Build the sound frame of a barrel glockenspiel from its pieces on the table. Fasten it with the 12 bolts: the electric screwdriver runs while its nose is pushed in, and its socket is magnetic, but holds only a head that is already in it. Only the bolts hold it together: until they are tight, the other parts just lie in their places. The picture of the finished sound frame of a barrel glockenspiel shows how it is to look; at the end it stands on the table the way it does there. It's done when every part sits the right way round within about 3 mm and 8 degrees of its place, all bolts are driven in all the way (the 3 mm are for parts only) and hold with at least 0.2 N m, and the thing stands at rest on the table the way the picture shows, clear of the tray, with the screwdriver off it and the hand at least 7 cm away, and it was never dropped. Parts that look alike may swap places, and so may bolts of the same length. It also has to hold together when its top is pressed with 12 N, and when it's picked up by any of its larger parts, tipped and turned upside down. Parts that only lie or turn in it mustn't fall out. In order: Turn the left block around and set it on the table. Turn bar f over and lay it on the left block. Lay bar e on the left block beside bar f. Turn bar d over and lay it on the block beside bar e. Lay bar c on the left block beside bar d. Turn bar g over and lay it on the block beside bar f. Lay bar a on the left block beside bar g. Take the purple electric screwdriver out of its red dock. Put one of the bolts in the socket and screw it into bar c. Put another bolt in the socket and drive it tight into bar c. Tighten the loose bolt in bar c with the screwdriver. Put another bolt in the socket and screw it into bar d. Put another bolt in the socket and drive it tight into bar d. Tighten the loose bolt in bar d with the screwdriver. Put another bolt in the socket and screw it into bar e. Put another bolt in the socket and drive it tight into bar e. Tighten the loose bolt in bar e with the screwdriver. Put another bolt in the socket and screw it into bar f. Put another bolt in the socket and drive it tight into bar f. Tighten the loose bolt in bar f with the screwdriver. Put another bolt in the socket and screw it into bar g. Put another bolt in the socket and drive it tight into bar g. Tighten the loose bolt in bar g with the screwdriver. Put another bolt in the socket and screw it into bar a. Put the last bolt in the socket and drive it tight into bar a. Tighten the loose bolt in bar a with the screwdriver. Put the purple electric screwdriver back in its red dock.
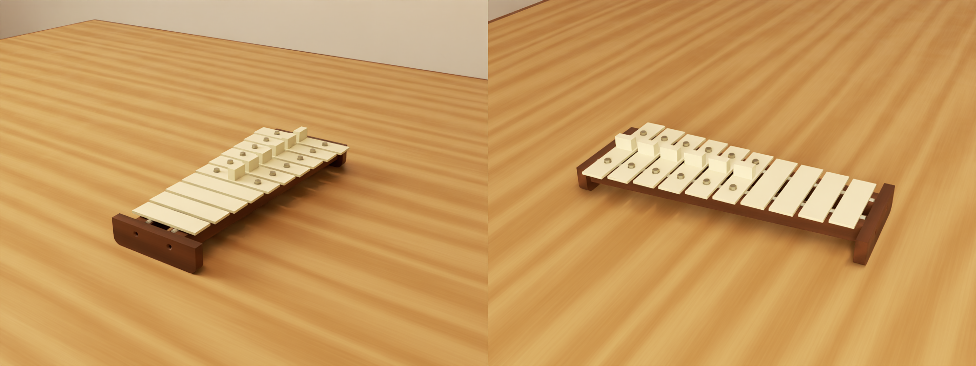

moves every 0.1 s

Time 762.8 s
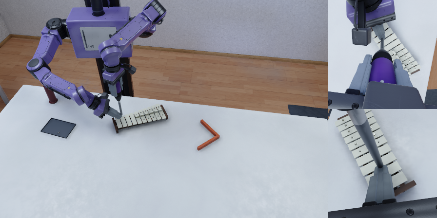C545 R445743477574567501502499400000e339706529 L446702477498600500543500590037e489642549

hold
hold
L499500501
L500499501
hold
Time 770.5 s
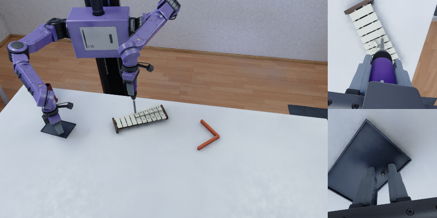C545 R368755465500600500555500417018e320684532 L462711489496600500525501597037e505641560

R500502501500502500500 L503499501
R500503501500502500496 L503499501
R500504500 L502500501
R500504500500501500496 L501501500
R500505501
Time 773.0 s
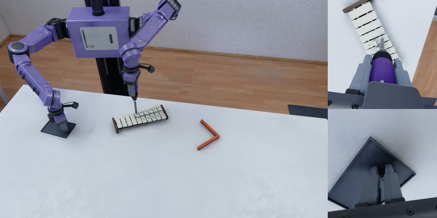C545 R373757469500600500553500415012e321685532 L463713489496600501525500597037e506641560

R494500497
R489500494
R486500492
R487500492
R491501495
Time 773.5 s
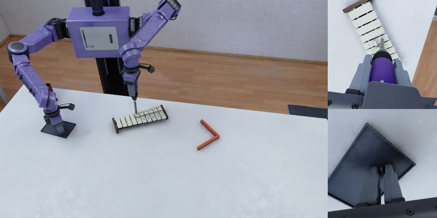C545 R369757466500600500553500415012e320685532 L463713489496600501525500597037e506641560

R495501498
R498501499
R499501500
hold
R500501500500500500497
hold
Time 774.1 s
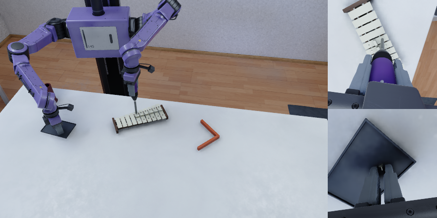C545 R368758466500600500553500415010e320685532 L463713489496600500525501597037e506641560

hold
hold
R500501500500500500497
hold
hold
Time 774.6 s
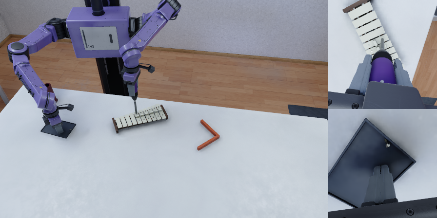C545 R368758466500600500553500415000e320685532 L463713489496600500525501597037e506641560

hold
hold
hold
hold
hold
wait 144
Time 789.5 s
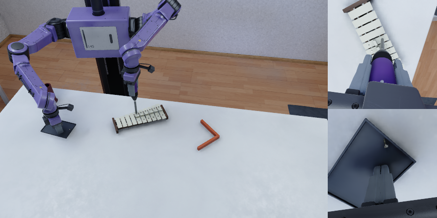C545 R368758466500600500553500415000e320685532 L463713489496600500525501597037e506641560

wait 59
R500500500
R500497500
R500492501500502500500
R501487501500510500500
R503484502499521500500
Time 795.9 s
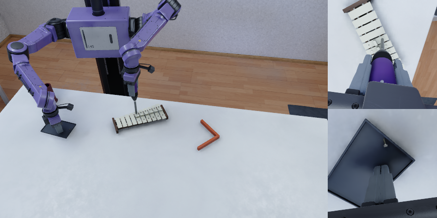C545 R368756466500600500551500414000e320684532 L463713489496600501525500597037e506641560

R506487503500536500500e499500500
R509493504500549500500 Le502503499
R511497505500558500500
R511499506500562500500
R511498506500563500500
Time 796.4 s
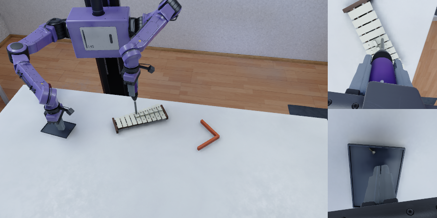C545 R372753468499600500486500401000e320686532 L463713489496600501525500597037e507642560

R511498506500564500500
R511499505500564500500
R512499505500564500500
R511500505500563500500
R512499505500563500500
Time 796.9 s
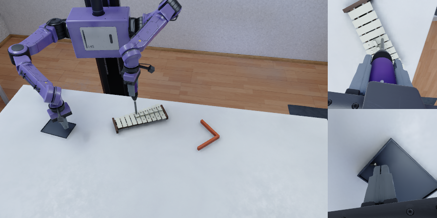C545 R377752470500600501413500451000e321688532 L463713489496600500525500597037e507642560

R512498505500563500500
R512498505500564500500
R512499505500564500500
R512499505500563500500
R511500505500558500500
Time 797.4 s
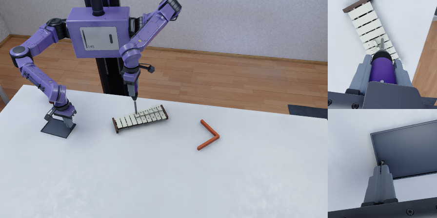C545 R382752471500600500408500539000e323690531 L463713489496600500525500597037e507642560

R509503504500550500500
R506508503500535500500
R502513502500520500500
R500512502500509500500
R500508501
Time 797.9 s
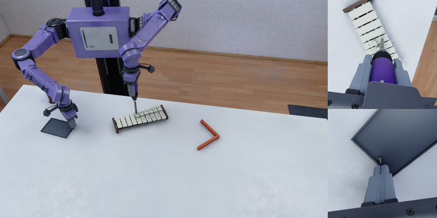C545 R384755473501600500437500578000e324694531 L463713489496600500525501597037e507642560

R500504500
hold
hold
R500501500
R498501500
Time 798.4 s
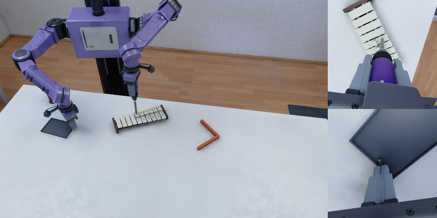C545 R385756472501600500438500578000e324694531 L463713489496600500525500597037e507642560

R497501498
R494500496
R491499494
R490499493
R489500492
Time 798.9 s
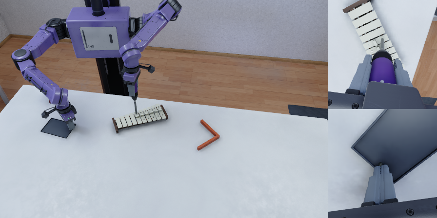C545 R382757471501600500438500578000e323694531 L463713489496600500525501597037e507642560

R490500492
R489500492
R489500492
R489500491
R490499491
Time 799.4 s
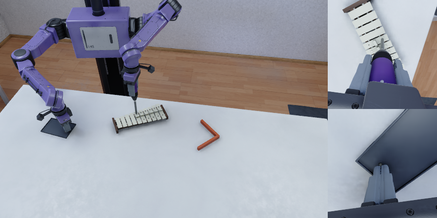C545 R378757467501600500438500578000e323694531 L463713489496600500525501597037e507642560

R490499492
R491499493
R492499495
hold
hold
